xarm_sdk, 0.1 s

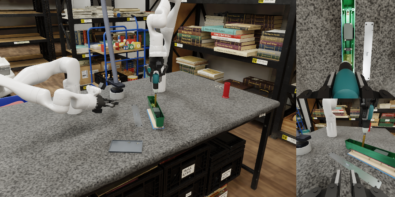R 349 -216 131, -24 92 -32, 97 25 0, 17. L 379 42 223, 0 0 -100, -48 -88 0, 36. Camera 1412 -773 628, -75 55 -37, 59 81 1
right.set_servo_cartesian([349.3, -216.1, 131.0, -179.8, -71.3, 104.5])
right.set_gripper_position(170)
left.set_servo_cartesian([378.7, 42.2, 223.4, -179.8, 0.1, -28.5])
left.set_gripper_position(363)

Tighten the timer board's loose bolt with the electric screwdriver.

right.set_servo_cartesian([349.3, -216.2, 131.0, -180.1, -71.4, 104.8])
left.set_servo_cartesian([377.8, 42.5, 222.4, -179.8, 0.1, -42.5])
left.set_gripper_position(269)
